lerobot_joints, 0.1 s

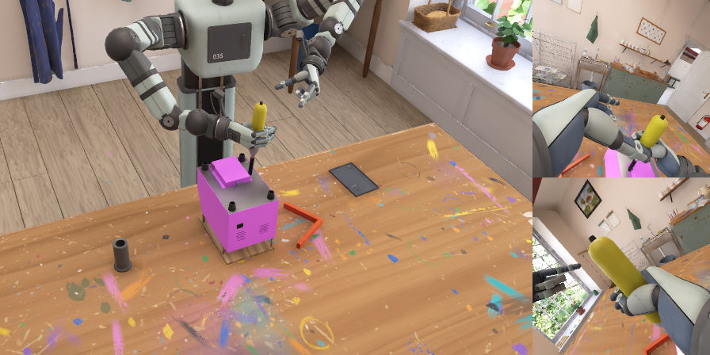R joints 117 32 26 100 -47 10 13, 580 -32 331, 2 100 -3, 100 -2 2, 0, tips 12 46 97, 17 38 103, 4 33 101, -10 36 101. L joints 143 35 41 117 2 20 29, 556 19 414, 23 -91 -34, -97 -24 0, 61, tips 12 11 103, 12 -89 104, 6 -36 62, -8 -34 55. Torso joints 720. Base. Camera 1753 -579 1218, -71 32 -63, 37 93 7
{"right_j1.pos": 117.2, "right_j2.pos": 31.9, "right_j3.pos": 26.4, "right_j4.pos": 100.2, "right_j5.pos": -47.1, "right_j6.pos": 9.6, "right_j7.pos": 13.4, "right_grip.pos": 0, "right_thumb_x.pos": 11.5, "right_thumb_y.pos": 46.1, "right_thumb_z.pos": 97.3, "right_index_x.pos": 17.4, "right_index_y.pos": 38.5, "right_index_z.pos": 103.3, "right_middle_x.pos": 4.1, "right_middle_y.pos": 32.9, "right_middle_z.pos": 100.5, "right_ring_x.pos": -9.8, "right_ring_y.pos": 36.1, "right_ring_z.pos": 101.1, "left_j1.pos": 142.6, "left_j2.pos": 35.0, "left_j3.pos": 40.9, "left_j4.pos": 116.9, "left_j5.pos": 2.2, "left_j6.pos": 19.6, "left_j7.pos": 29.0, "left_grip.pos": 76, "left_thumb_x.pos": 12.4, "left_thumb_y.pos": 10.9, "left_thumb_z.pos": 103.1, "left_index_x.pos": 12.5, "left_index_y.pos": -89.0, "left_index_z.pos": 103.8, "left_middle_x.pos": 5.6, "left_middle_y.pos": -36.4, "left_middle_z.pos": 62.4, "left_ring_x.pos": -8.3, "left_ring_y.pos": -33.6, "left_ring_z.pos": 55.3, "t1.pos": 719.5, "forward.pos": 0.0, "left.pos": 0.0, "turn_left.pos": 0.0}

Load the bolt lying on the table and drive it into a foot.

{"right_j1.pos": 117.7, "right_j2.pos": 31.8, "right_j3.pos": 26.4, "right_j4.pos": 100.2, "right_j5.pos": -46.7, "right_j6.pos": 9.5, "right_j7.pos": 13.7, "right_grip.pos": 0, "right_thumb_x.pos": 16.5, "right_thumb_y.pos": 62.2, "right_thumb_z.pos": 88.3, "right_index_x.pos": 15.5, "right_index_y.pos": 19.8, "right_index_z.pos": 91.5, "right_middle_x.pos": 4.6, "right_middle_y.pos": 31.6, "right_middle_z.pos": 99.6, "right_ring_x.pos": -9.1, "right_ring_y.pos": 34.8, "right_ring_z.pos": 100.7, "left_j1.pos": 142.1, "left_j2.pos": 35.3, "left_j3.pos": 40.4, "left_j4.pos": 116.3, "left_j5.pos": 1.2, "left_j6.pos": 18.2, "left_j7.pos": 27.1, "left_grip.pos": 69, "left_thumb_x.pos": 12.4, "left_thumb_y.pos": 6.4, "left_thumb_z.pos": 104.1, "left_index_x.pos": 12.5, "left_index_y.pos": -85.0, "left_index_z.pos": 104.8, "left_middle_x.pos": 5.7, "left_middle_y.pos": -36.4, "left_middle_z.pos": 62.5, "left_ring_x.pos": -8.8, "left_ring_y.pos": -33.9, "left_ring_z.pos": 55.6, "t1.pos": 719.6, "forward.pos": 0.0, "left.pos": 0.1, "turn_left.pos": 0.0}
